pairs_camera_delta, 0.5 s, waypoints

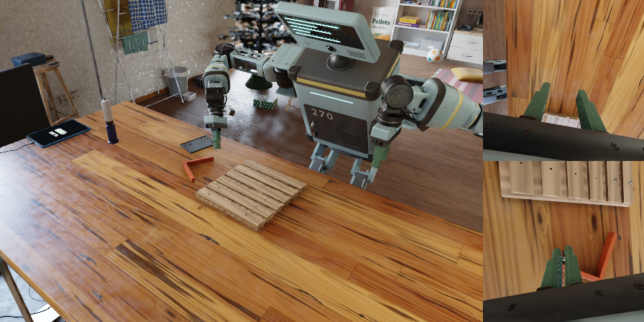R -101 -61 1502, 4 100 3, -44 4 -90, 6. L 398 -3 1056, -1 85 53, -63 41 -66, 41. Base. Camera 818, 1 -85 -53

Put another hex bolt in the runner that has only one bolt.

R: position x=+36 y=+49 z=-93 rotation rx=+14.5 ry=-26.8 rz=+12.3 grip=-6 | L: position x=+0 y=+0 z=+0 rotation rx=-0.1 ry=+0.0 rz=+0.0 | base forward=+0 left=+0 turn_left=+0.0
